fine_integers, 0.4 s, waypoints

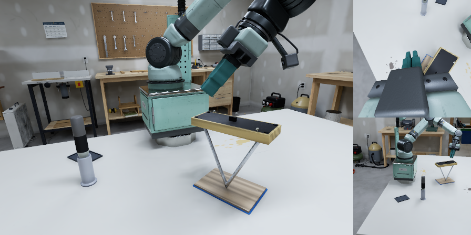R 449 -62 303, -23 -59 -77, -94 35 1, 6. Camera 816 -258 370, -91 30 -30, 33 94 -4
44918,-6194,30302,14455,-20752,5074,603

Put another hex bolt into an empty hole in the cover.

45747,6881,26460,16147,-18409,6731,0
